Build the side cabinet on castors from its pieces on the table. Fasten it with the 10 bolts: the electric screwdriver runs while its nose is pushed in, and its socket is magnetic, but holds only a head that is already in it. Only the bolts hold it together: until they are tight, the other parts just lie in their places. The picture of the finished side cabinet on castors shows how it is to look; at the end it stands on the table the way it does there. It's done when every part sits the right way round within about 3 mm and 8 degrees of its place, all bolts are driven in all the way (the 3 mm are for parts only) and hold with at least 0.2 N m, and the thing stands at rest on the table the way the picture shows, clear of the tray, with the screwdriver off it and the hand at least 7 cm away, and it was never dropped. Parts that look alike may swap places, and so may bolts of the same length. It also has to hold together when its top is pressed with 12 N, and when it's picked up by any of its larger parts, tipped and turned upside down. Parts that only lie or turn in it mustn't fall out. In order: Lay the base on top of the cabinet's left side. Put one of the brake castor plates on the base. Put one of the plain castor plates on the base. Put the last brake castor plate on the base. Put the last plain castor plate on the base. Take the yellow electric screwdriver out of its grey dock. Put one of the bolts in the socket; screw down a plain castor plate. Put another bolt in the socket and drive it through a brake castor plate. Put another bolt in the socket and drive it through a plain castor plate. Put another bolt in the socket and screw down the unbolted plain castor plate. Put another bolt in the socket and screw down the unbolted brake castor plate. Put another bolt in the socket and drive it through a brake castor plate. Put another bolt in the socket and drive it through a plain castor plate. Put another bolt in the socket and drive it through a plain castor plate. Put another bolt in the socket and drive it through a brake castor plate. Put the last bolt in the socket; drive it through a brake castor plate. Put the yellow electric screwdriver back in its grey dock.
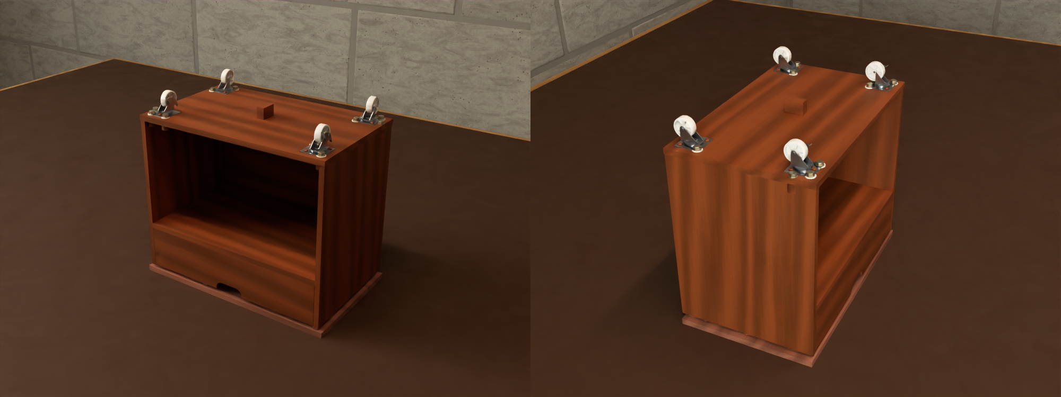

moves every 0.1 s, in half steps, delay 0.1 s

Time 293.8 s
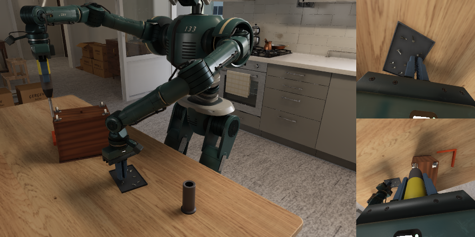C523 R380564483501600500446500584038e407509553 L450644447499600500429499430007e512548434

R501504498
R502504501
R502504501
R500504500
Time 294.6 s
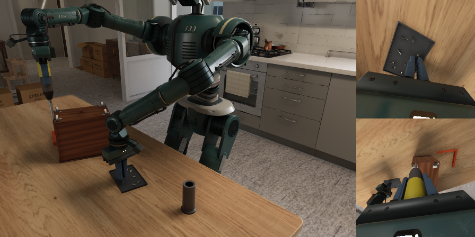C523 R380566483501600500446500584038e407510552 L450644447499600500429499430007e512548434

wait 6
R497498501
hold
R499498497
R501498496
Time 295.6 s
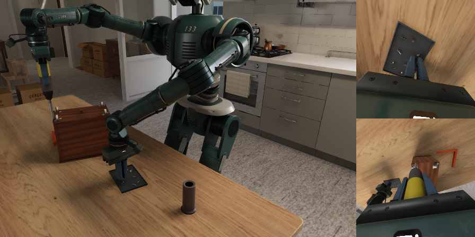C523 R380566483501600500446500584038e407510552 L450644447499600500429499430007e512548434

R504498499
R503498503
R499498502
hold
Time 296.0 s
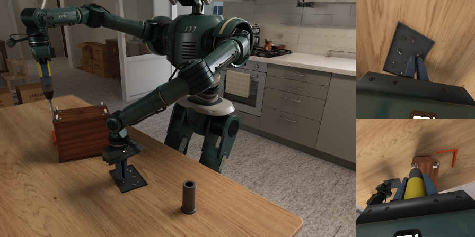C523 R380566483500600500446500584038e407510553 L450644447499600500429499430007e512548434

R498498499
hold
hold
hold
hold
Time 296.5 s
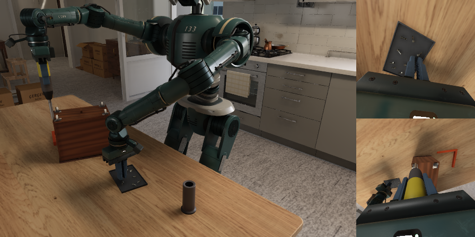C523 R380566483501600500446500584038e407510552 L450644447499600500429499430007e512548434

hold
R500502500
R502504501
R502508501
R500508500
R500508500
R500508500500502500500
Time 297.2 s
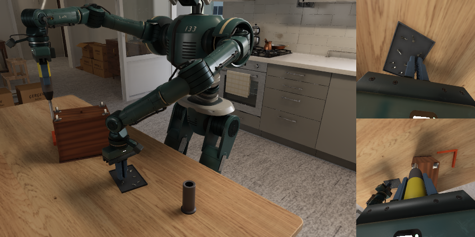C523 R380566483500600500446500584038e407510552 L450644447499600500429499430007e512548434

hold
hold
hold
R498508499
